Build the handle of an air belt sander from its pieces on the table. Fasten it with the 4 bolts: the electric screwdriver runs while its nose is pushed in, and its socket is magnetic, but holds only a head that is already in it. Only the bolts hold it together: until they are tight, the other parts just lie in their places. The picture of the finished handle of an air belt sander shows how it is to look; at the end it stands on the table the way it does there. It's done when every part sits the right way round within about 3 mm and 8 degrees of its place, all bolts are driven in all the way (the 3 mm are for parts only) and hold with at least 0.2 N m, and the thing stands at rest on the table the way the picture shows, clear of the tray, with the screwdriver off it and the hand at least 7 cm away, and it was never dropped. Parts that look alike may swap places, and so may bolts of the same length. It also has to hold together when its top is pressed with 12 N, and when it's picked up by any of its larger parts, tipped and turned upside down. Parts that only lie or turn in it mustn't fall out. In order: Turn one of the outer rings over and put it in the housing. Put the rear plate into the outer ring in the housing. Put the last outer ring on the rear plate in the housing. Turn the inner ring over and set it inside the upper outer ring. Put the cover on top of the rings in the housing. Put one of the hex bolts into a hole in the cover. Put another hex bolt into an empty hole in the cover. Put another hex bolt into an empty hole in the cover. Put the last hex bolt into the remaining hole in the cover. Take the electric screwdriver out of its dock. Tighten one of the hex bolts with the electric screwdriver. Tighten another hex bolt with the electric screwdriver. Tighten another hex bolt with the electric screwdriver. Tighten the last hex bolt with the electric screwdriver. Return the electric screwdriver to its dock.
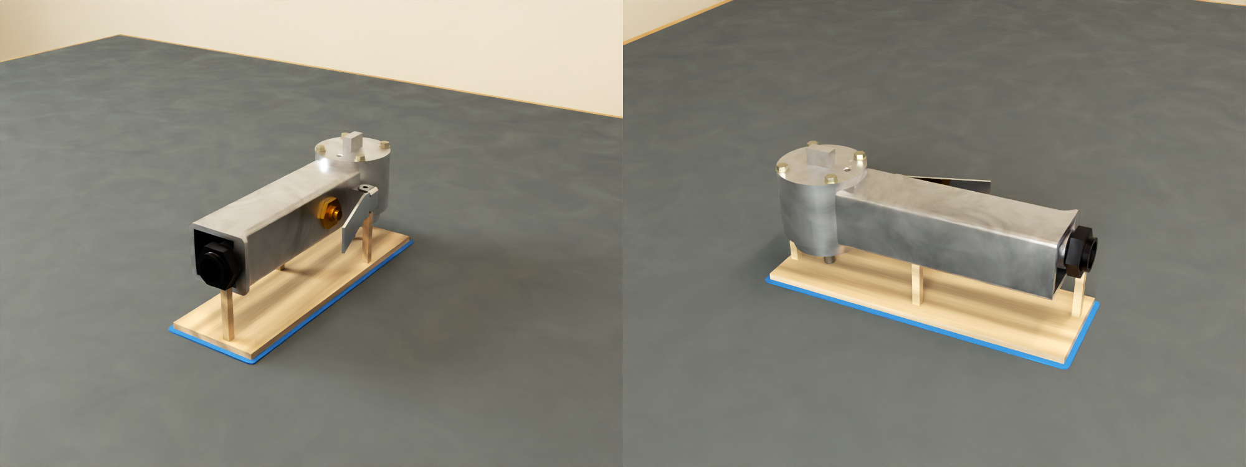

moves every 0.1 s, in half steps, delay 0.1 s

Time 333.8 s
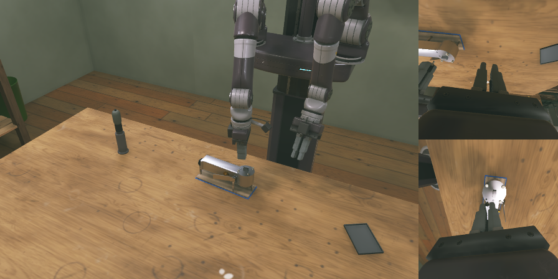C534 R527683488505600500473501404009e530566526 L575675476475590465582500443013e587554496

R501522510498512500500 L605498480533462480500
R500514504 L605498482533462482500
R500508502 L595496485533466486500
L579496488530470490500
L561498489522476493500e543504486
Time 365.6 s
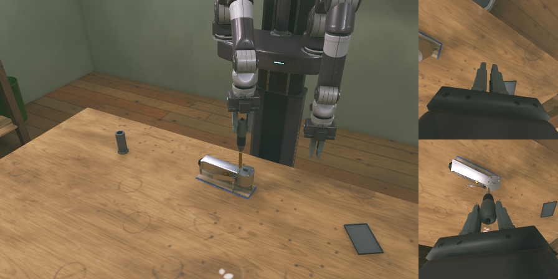C534 R525648478500600501600500506035e521550535 L588675480500600500599500484013e590549495

hold
hold
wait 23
R498498506
R498502508
R498504508500498502500
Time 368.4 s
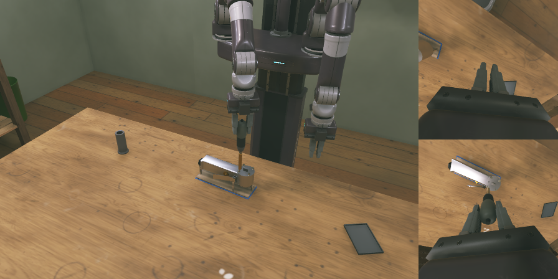C534 R525649478500600500600500506035e521550534 L589675480500600500599500484013e591549495

R499506510
R498506508
R500504506498500500500
R500502504
R498500504
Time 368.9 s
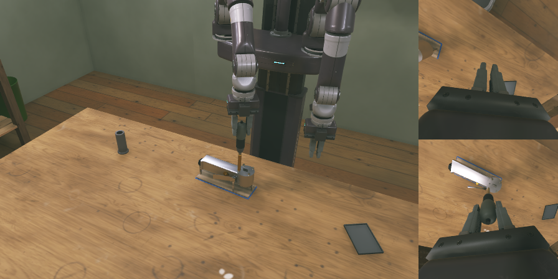C534 R525651480499600500600501507035e521551534 L589675480500600500599500484013e591549495

R498500504
hold
R500500502
hold
hold
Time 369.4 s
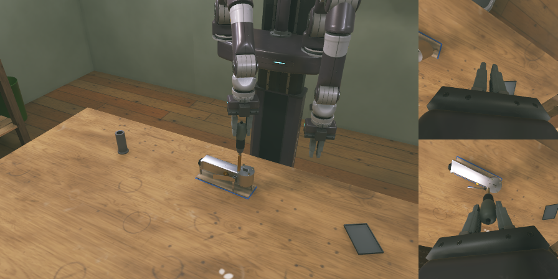C534 R525652480499600500600501507035e521551534 L589675480500600500599500484013e591549495

hold
hold
R500504502
R500506502
R498506502
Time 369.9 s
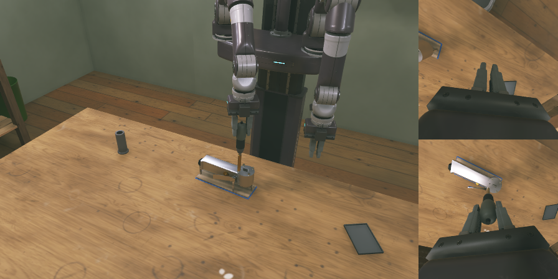C534 R525652480499600500600501507035e521552534 L589675480500600500599500484013e591549495

R498508502
hold
R500508504
hold
R498508502
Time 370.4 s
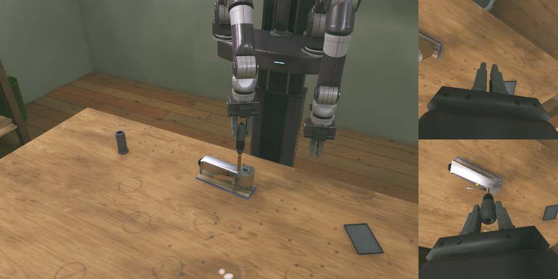C534 R525653480499600501600501507035e521552534 L589675480500600500599500484013e590549495

hold
R500508502
hold
R498508502
hold
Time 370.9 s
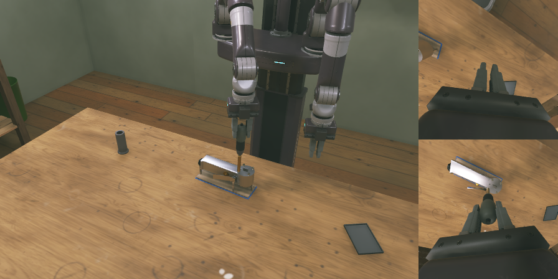C534 R525654480499600500600501507035e521553534 L589675480500600500599500484013e591549495

R498508504
R498508504
R498508504
R496508504
R496510504
